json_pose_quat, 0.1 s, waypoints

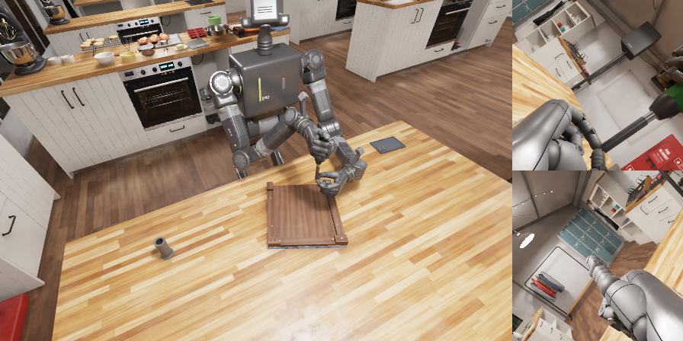R 568 -16 368, 81 58 -2, 58 -81 1, 0, tips 65 95 80, 22 43 72, 5 42 72, -11 40 72, -29 45 75. L 515 -61 190, -42 -90 15, -91 41 -9, 0, tips 18 -39 106, 19 -55 108, 7 -45 63, -10 -43 56, -22 -42 51. Base. Camera 1013 -469 850, -68 25 -69, 41 91 -7
{"right": {"position": [0.568, -0.016, 0.368], "rotation": [0.210, -0.680, -0.222, -0.667], "gripper": 0.000, "thumb": [0.065, 0.095, 0.080], "index": [0.022, 0.043, 0.072], "middle": [0.005, 0.042, 0.072], "ring": [-0.011, 0.040, 0.072], "little": [-0.029, 0.045, 0.075]}, "left": {"position": [0.515, -0.061, 0.190], "rotation": [0.622, 0.326, -0.563, 0.437], "gripper": 0.000, "thumb": [0.018, -0.039, 0.106], "index": [0.019, -0.055, 0.108], "middle": [0.007, -0.045, 0.063], "ring": [-0.010, -0.043, 0.056], "little": [-0.022, -0.042, 0.051]}, "base": [0.000, 0.000, 0.000]}

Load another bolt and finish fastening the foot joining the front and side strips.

{"right": {"rotation": [0.210, -0.681, -0.224, -0.665], "thumb": [0.064, 0.096, 0.080], "index": [0.022, 0.043, 0.069], "middle": [0.005, 0.043, 0.070], "ring": [-0.011, 0.041, 0.069], "little": [-0.029, 0.045, 0.074]}, "left": {"rotation": [0.621, 0.326, -0.563, 0.436], "gripper": 0.006, "thumb": [0.018, -0.033, 0.106], "index": [0.018, -0.062, 0.108], "middle": [0.007, -0.045, 0.069], "ring": [-0.010, -0.041, 0.062], "little": [-0.022, -0.041, 0.055]}}
